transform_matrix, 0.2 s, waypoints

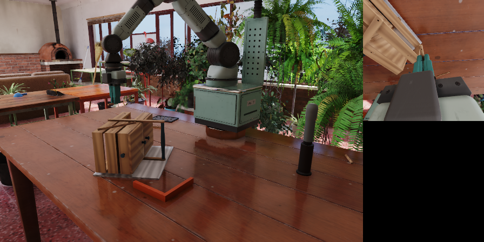R 460 -237 963, 0 -1 -100, 13 -99 1, 6. Camera 1039 683 1165, -70 -66 -27, -68 73 -1
matrix: 0.991 0.132 -0.002 0.460 0.132 -0.991 -0.015 -0.237 -0.004 0.014 -1.000 0.963; gripper: 0.006

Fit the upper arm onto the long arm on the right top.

matrix: 0.999 0.045 -0.004 0.489 0.045 -0.999 -0.014 -0.195 -0.004 0.014 -1.000 0.983; gripper: 0.001
